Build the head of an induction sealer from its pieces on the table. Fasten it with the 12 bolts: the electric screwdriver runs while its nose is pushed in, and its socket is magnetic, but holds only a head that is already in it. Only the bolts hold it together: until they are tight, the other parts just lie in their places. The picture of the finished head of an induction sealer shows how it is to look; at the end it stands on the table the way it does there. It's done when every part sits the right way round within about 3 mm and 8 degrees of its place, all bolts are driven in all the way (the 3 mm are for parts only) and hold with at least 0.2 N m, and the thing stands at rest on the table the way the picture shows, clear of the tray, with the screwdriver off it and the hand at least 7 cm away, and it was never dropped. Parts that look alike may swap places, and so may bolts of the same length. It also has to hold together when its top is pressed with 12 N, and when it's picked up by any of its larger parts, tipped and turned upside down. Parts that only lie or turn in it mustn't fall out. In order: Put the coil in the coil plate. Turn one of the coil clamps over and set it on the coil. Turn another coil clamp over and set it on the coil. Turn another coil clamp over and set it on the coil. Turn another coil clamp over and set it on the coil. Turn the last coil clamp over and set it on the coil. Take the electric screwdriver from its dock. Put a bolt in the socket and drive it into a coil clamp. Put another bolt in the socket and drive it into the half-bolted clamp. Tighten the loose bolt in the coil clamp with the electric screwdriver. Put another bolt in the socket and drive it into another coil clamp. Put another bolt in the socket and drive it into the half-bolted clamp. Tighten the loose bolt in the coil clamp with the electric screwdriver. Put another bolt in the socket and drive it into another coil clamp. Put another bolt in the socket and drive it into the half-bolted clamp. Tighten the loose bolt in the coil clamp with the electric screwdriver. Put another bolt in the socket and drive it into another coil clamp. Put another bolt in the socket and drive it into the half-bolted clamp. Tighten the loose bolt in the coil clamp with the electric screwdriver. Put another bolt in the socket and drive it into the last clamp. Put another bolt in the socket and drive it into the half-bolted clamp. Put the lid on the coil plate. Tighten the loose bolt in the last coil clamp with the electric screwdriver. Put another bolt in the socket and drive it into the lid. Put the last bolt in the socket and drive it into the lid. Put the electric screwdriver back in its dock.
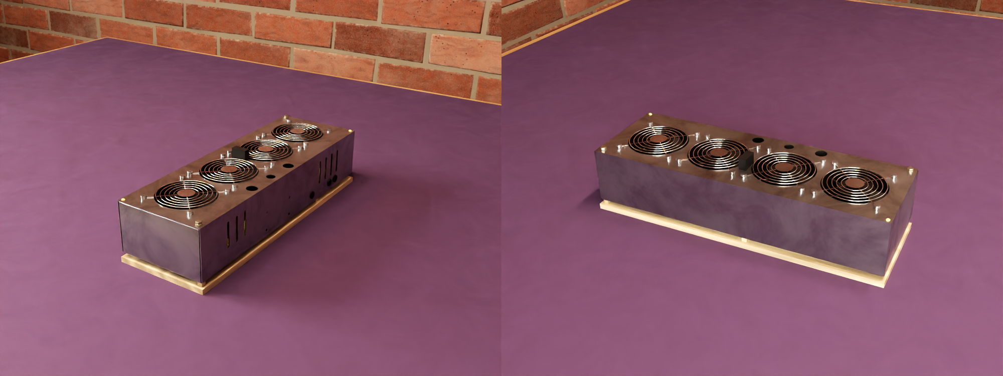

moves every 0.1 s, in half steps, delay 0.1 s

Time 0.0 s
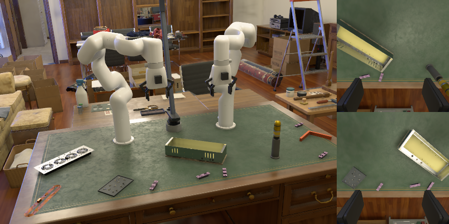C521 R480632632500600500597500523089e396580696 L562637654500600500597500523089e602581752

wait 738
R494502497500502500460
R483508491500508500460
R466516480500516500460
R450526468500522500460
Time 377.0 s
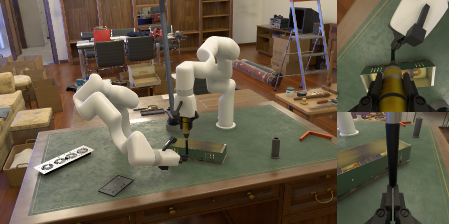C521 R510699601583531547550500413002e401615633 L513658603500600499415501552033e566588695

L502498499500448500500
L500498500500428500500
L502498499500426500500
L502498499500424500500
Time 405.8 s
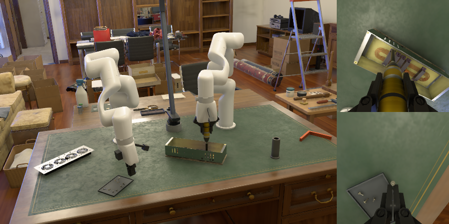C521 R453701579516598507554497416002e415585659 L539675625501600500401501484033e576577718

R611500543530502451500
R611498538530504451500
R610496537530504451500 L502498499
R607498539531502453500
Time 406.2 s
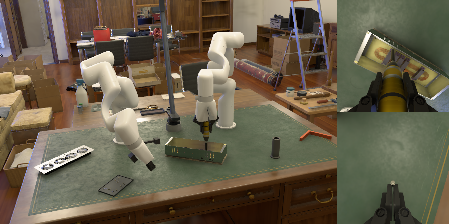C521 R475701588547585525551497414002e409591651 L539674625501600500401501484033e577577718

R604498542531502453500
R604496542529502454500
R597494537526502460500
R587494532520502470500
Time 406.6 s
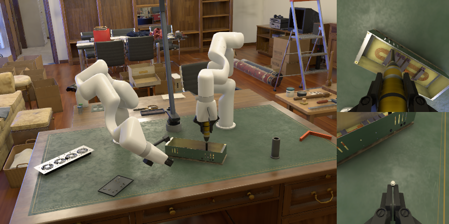C521 R497700596570559540550499413002e403603640 L539674624501600500401501484033e577577718

R563496522511502482500
R543498519
R521498513
hold
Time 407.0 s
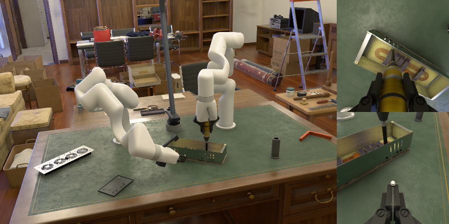C521 R508699601576548543549500413002e404607637 L539674624501600500401501484033e577577718

hold
hold
hold
hold
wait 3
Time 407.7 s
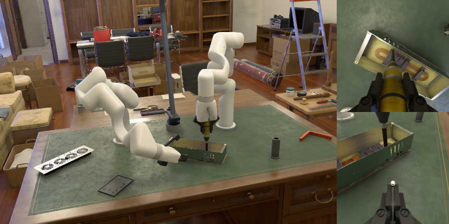C521 R509699601576548543549500413002e404607637 L539674624501600500401501484033e577577718

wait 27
L501496502
L501486506
L506480515
L516482537
L527494556
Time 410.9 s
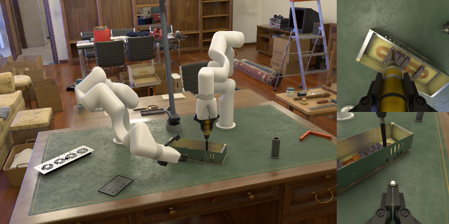C521 R509699601576548543549500413002e404607637 L541671628501600500401501484033e578576722

L526500563
L521504554
L513510536
L507514517
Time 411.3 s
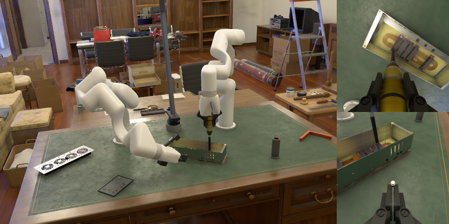C521 R509699601576548543549500413002e404607637 L545672639501600500401501484033e581575733

L503512505
L501508502
L498502497
L498502497
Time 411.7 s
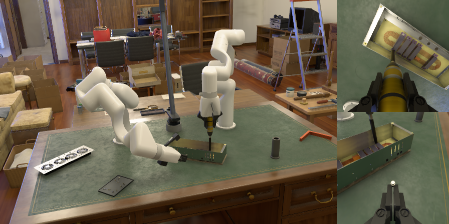C521 R509699601576548543549500413002e404606637 L545674639501600500401501484033e581575732

L496502500
L496502505
L499502507
L505502504
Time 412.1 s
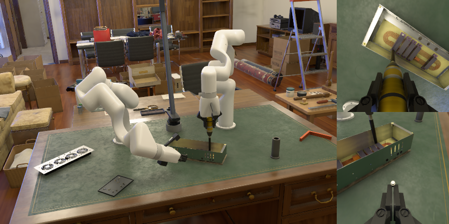C521 R509699601576548543549500413002e404606637 L545674639501600499401501484033e581575733

L506502499
L504502495
L498498497
hold
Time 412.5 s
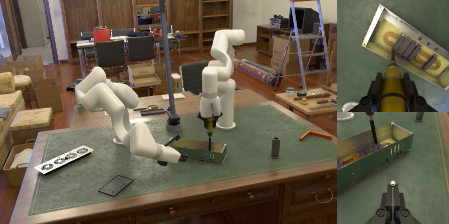C521 R509699601576548543549500413002e404606637 L545674639500600500401500484033e581575732

L498498501
L501498502
hold
hold
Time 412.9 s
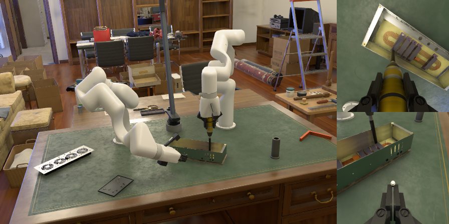C521 R509699601576548543549500413002e404606637 L545674639501600500401500484033e581575732

hold
hold
hold
hold
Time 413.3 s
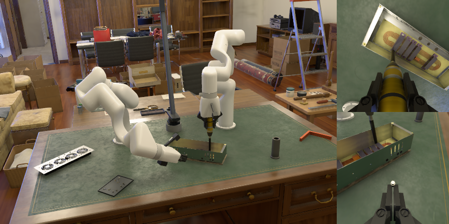C521 R509699601576548543549500413002e404606637 L545674639501600500401500484033e581575732

hold
hold
hold
hold
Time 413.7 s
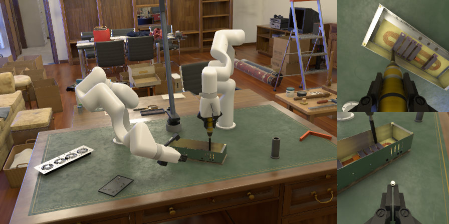C521 R509699601576548543549500413002e404606637 L545674639501600500401500484033e581575732

L501498502502500499500
hold
hold
hold
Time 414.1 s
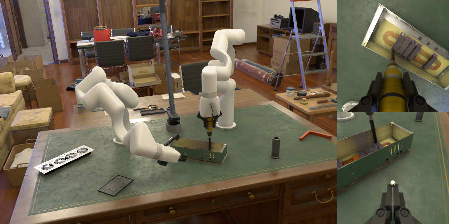C521 R509699601576548543549500413002e404606637 L545674639500600500401500484033e581575733

L500498500
hold
hold
hold
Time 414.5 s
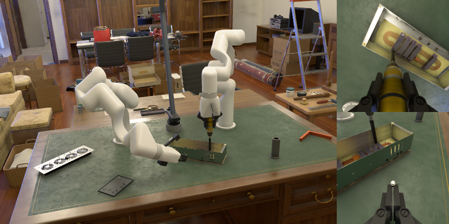C521 R509699601576548543549500413002e404606637 L545674639501600500401501484033e581575732

hold
hold
hold
hold
hold
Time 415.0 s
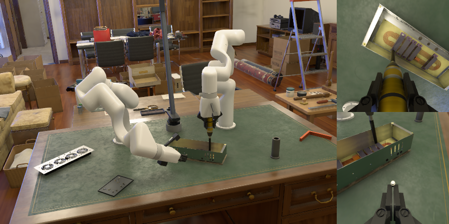C521 R509699601576548543549500413002e404606637 L545674639501600500401501484033e581575732

hold
hold
hold
L501502502
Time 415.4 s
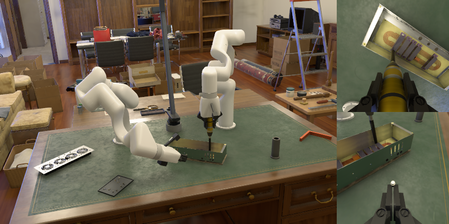C521 R509699601576548543549500413002e404606637 L545674639501600500401501484033e581575732

L501506502
L501510502
L501514502
L502514503
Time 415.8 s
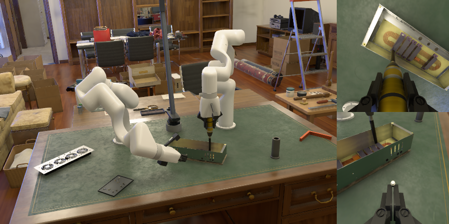C521 R509699601576548543549500413002e404606637 L545675639501600500401501484033e581575732

L502514503
hold
hold
L500512504
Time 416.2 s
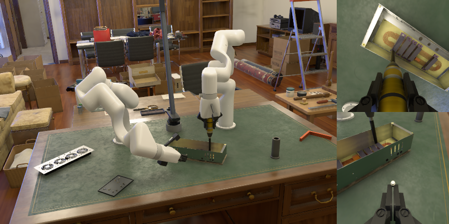C521 R509699601576548543549500413002e404606637 L545675639501600500401501484033e581575732

hold
hold
hold
L500512504
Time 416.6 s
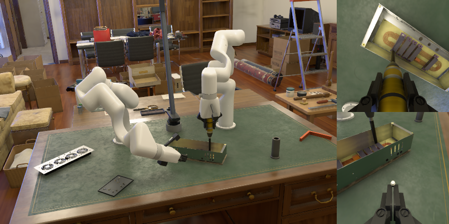C521 R509699601576548543549500413002e404606637 L545675639501600500401501484033e581575732

hold
hold
L501512506
hold
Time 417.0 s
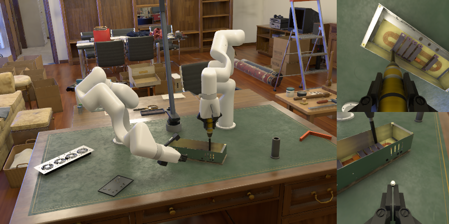C521 R509699601576548543549500413002e404606637 L545675639501600500401501484033e581575732

hold
hold
hold
hold
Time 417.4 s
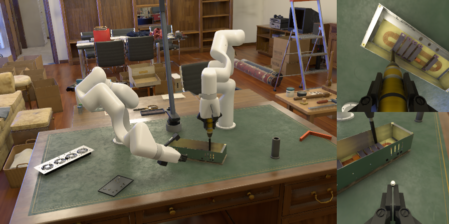C521 R509699601576548543549500413002e404606637 L545676639501600500401501484033e581575732

hold
hold
hold
hold
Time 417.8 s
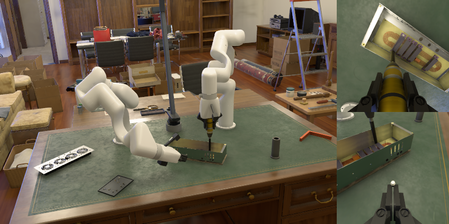C521 R509699601576548543549500413002e404606637 L545676639501600500401501483033e581575732

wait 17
L500510504
L500504504
L499500503
L499500503502496499500
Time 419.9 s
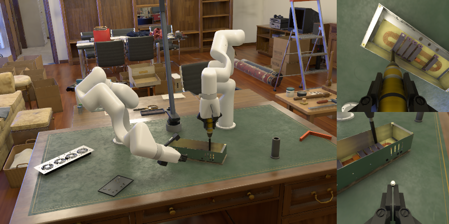C521 R509699601576548543549500413002e404606637 L545675639501600500401501484033e581575732

L498500501502492499500
L500498500503492501500
L501494497
L499492498
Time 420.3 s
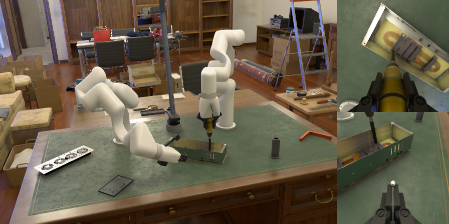C521 R509699601576548543549500413002e404606637 L545675639501600500402501479033e581575732

L499490498
L499490498500498500500
hold
hold
